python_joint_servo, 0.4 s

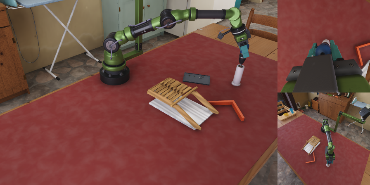R joints -36 58 19 33 -40 76 -15, 511 453 189, 34 29 -90, 66 -75 0, 41. Camera 985 -755 771, -59 56 -58, 69 73 1
arm.servo_j([-0.629, 1.016, 0.331, 0.580, -0.693, 1.321, -0.269])
arm.gripper.move(0.041)

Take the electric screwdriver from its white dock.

arm.servo_j([-0.580, 0.812, 0.356, 0.785, -0.650, 1.202, -0.199])
arm.gripper.move(0.001)
